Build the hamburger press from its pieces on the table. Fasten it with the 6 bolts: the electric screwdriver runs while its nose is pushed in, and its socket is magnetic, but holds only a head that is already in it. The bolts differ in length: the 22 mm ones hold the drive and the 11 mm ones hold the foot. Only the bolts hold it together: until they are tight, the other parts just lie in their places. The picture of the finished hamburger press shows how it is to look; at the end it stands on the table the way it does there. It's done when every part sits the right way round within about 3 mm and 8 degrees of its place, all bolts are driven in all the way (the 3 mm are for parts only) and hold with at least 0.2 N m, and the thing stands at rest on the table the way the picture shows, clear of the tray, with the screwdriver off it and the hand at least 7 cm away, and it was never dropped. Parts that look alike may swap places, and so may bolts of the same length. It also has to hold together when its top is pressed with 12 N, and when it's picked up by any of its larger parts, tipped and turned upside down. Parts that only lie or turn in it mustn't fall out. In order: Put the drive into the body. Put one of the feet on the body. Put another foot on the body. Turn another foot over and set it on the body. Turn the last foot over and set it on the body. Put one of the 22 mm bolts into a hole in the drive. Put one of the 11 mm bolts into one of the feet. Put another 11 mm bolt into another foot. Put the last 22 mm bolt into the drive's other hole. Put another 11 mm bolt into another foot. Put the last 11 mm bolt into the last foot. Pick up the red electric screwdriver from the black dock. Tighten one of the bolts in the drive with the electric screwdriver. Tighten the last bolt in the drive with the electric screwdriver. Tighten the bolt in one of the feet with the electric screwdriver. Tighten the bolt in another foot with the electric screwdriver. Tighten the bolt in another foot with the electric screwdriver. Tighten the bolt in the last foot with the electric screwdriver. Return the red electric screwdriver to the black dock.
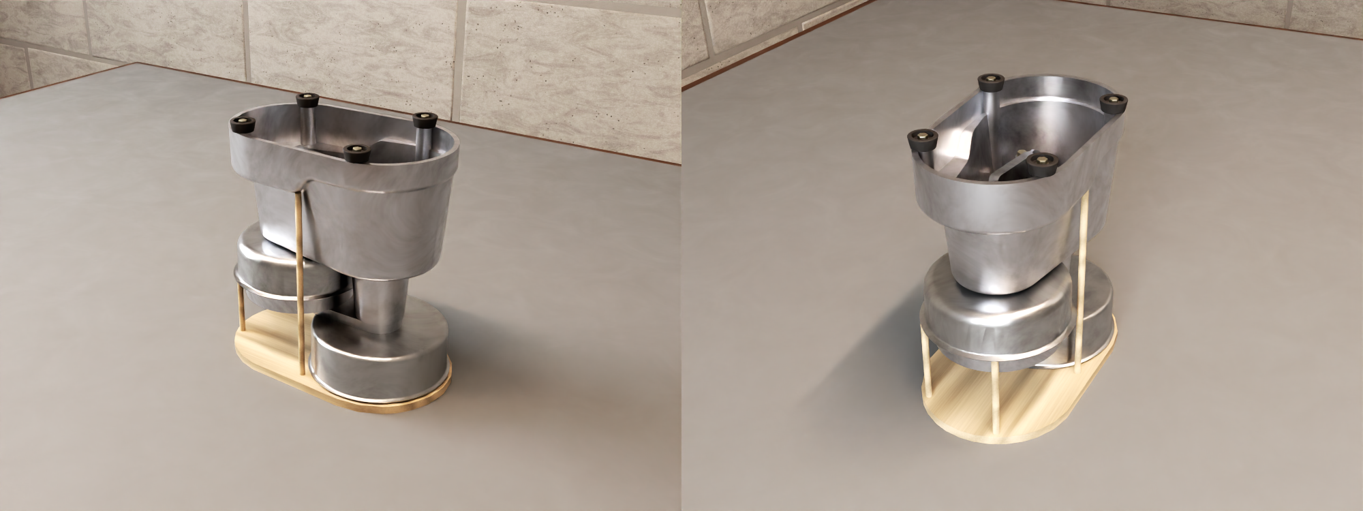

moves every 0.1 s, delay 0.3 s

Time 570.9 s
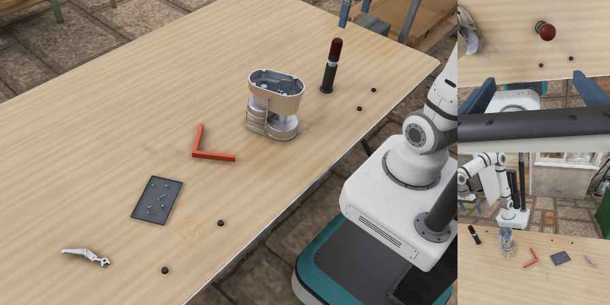C548 R593655524500600501570499572110e634584441

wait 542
R499500499 B500500504
R497500498500499500500 B500500509
R494500497500498500500 B499500517
R491500495500497500500 B499500526
R489500493500497500500 B499500535
R488500492500496500500 B499500543
R488500492500496500500 B498500551
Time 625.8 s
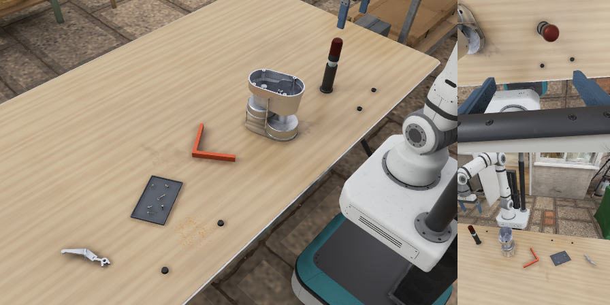C548 R591655523500600501568499573110e634584441

R489499491500496500500 B498500558
R489500491500496500500 B498501566
R490500491500497500500 B498500574
R491500490500497501500 B498501581
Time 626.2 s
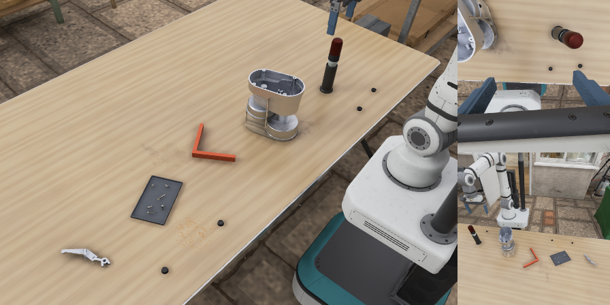C548 R582655516500600501559499581110e634584440

R490500490500496500500 B498501587
R492500490500496500500 B497501593
R494500491500497500500 B498502600
R493500490500498500500 B498501603
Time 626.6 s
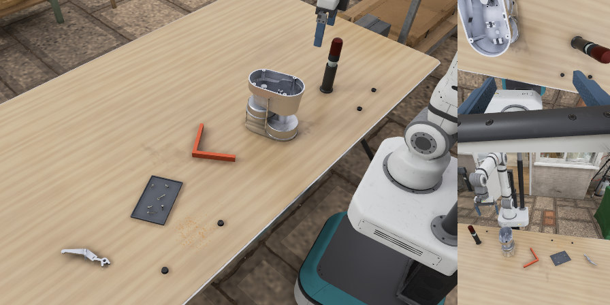C548 R566655500500600501541499591110e634584437

R496500493499498500500 B497501608
R497499492499497501500 B498503614
R493501489500497500500 B496502618
R498500493500498500500 B494501620
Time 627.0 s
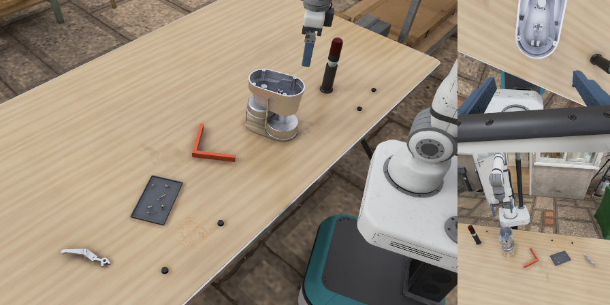C548 R554655481500600502521499598110e634584435

R503498496 B497506617
R495502492 B496504615
R501500503 B493500616
R505497506 B496506613
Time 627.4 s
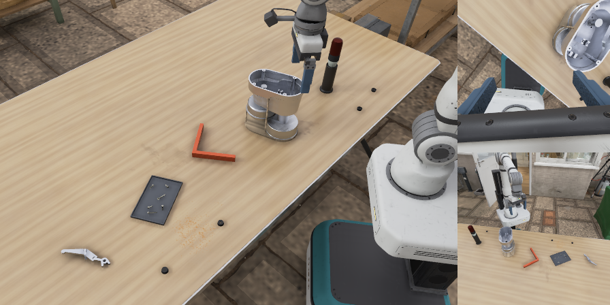C548 R545654451499600500490499599110e634584431

R495503492 B495506613
R501500504500501500500 B493502615
R504497506 B497508612
R496503489 B497507608
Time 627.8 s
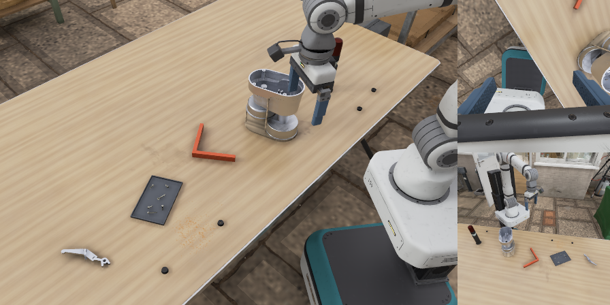C548 R543654420499600500464499593110e635584427

R498500508500501500500 B494502603
R501496515 B496507602
R497503494501501500500 B494507601
R499500505500501500500 B492504601
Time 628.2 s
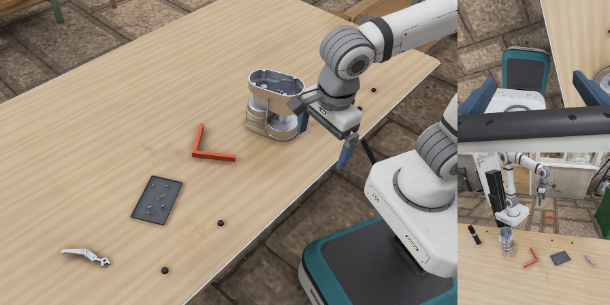C548 R550655392500600501441499581110e638584425

R500497508499501500500 B495509597
R499503493 B494507592
R496500508500502500500 B493505590
R496498510 B495508586
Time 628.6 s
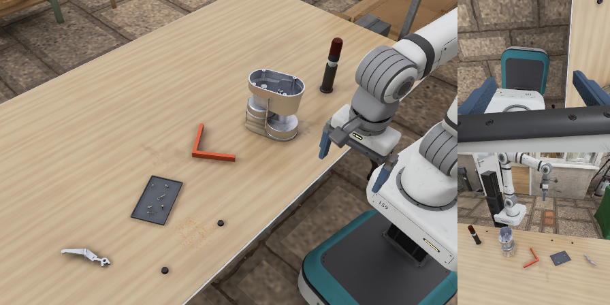C548 R560654377499600500427499568110e641584422

R498502497500502500500 B495508582
R495500506 B495506582
R496497509499501500500 B499510574
R496502498501502500500 B499508565
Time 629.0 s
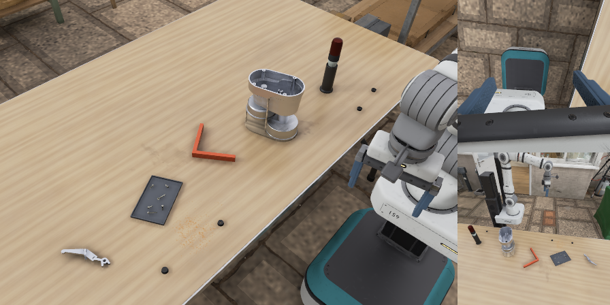C548 R574655359499600500415499553110e644584420

R489500511500504500500 B498506555
R488499513500504500500 B500509550
R491502503501503500500 B499508542
R490500509500503500500 B499507537
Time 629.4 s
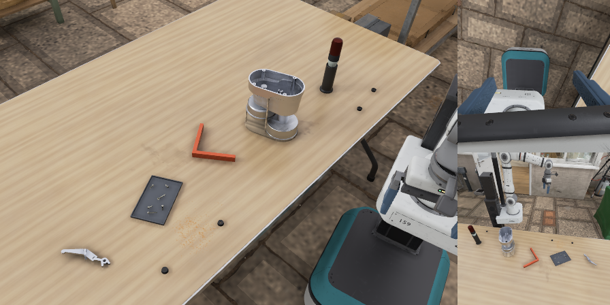C548 R586655349499600500408499540110e646584421

R491499510500503500500 B499508530
R493501505500503500500 B499508524
R491500507500503500500
R491499508500503500500 B504509508
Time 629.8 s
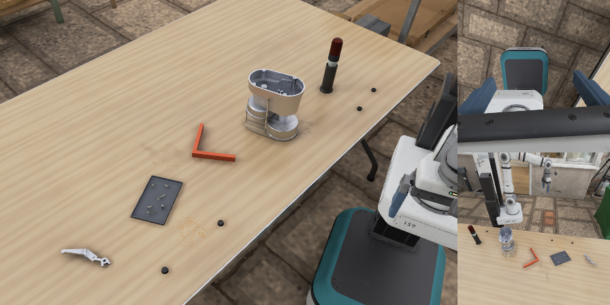C548 R589654348499600499407500536110e647584420

R489500507500504500500 B510509496
R485500511500505500500 B517508479
R481500515500507500500 B524507459
R478501519501508500500 B530506438
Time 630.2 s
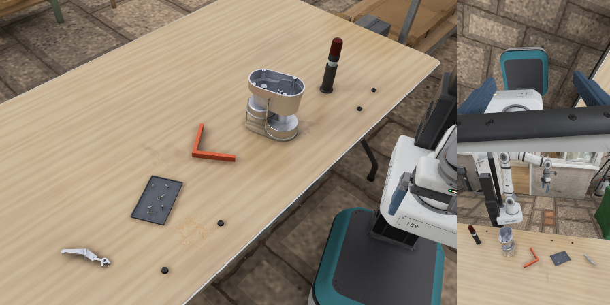C548 R589654348499600499407500537110e648584419

R475501522501509500500 B536504417
R476500525500509500500 B542502399
R479500524500509501500 B546500387
R484500522500507501500 B550499376
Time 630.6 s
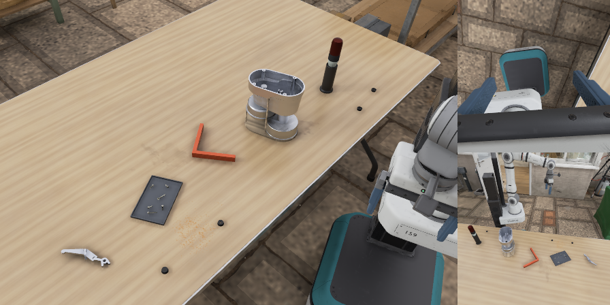C548 R576654349499600499412500547110e644584412

R488500519501506500500 B552496369
R491501515501505500500 B554495366
R494500511 B555493364
R496500508500501500500 B555490367
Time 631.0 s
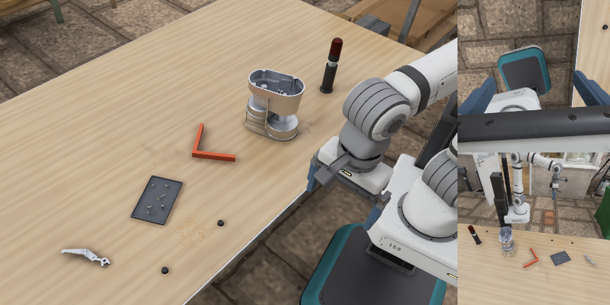C548 R552654357499600500427500568110e632584397

R496501505 B554488371
R498500501500499500500 B549488379
R502498495500497501500 B548484395
R496501489500495500500 B546481417
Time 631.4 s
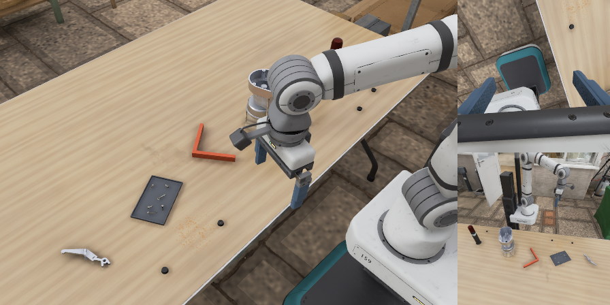C548 R521654372499600500454499589110e613584383

R493502482500493499500 B537486433
R503496473500492501500 B530484452
R496500474500491501500 B525480472
R495501478500492500500 B520480477
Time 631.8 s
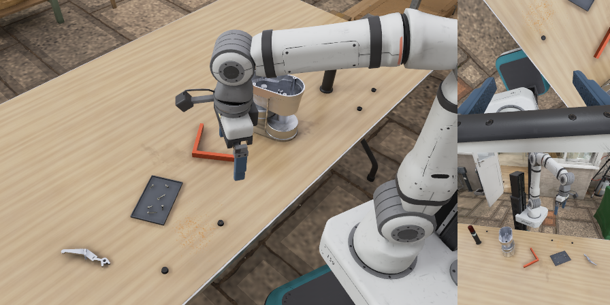C548 R500655390500600500478500598110e593584375

R499498481500494500500 B516479486
R497500486500495500500
R497501485499495500500
R501499486499496501500
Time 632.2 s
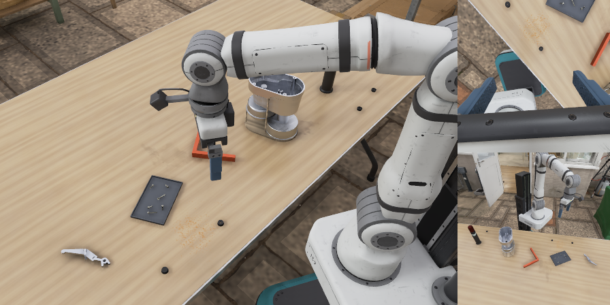C548 R491655387499600501479499598110e582584371

R500499492500498500500
hold
hold
R501500500
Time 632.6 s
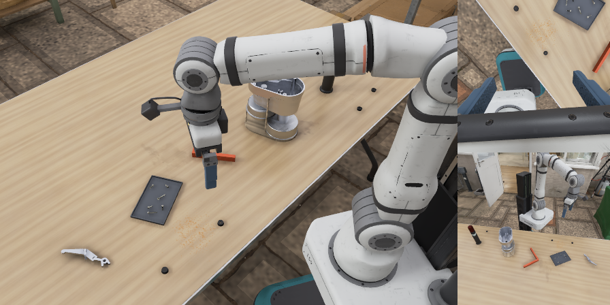C548 R489654382499600500473499596110e581584371

hold
hold
hold
B500500500
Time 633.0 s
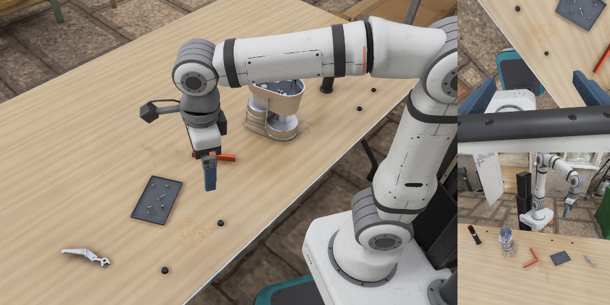C548 R489655381499600501473499596110e580584371

hold
hold
hold
hold
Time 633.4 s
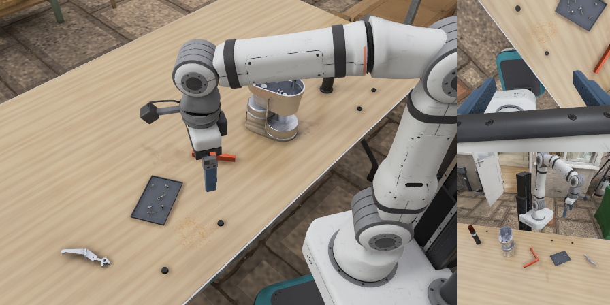C548 R489655381500600501472499596110e581584371

hold
hold
hold
hold
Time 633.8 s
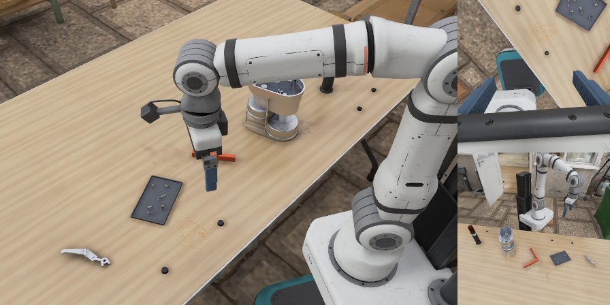C548 R489655381499600501473499596110e581584371

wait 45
R500500500500500500460
R499498500499503498460
R497496499497507496460
R489496498494513492460
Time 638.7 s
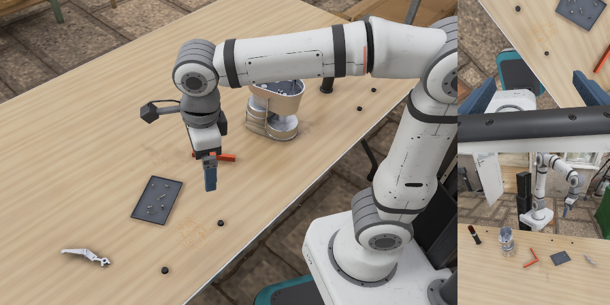C548 R489655381499600501473499596110e580584371

R480497497491519488460
R467502496489523486460
R458508495488523486460
R453514494489522486460
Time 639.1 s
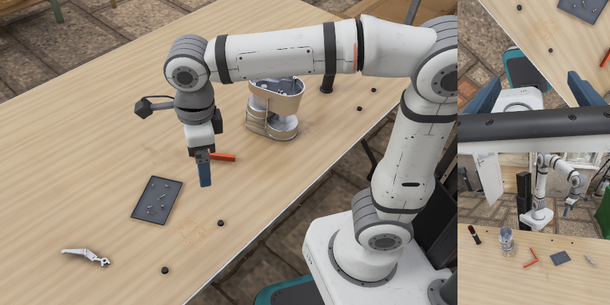C548 R487653381505600496483505598090e575585372

R450518494490521487460
R451522495491519489466
R455526496492517490500
R457529496492517490500
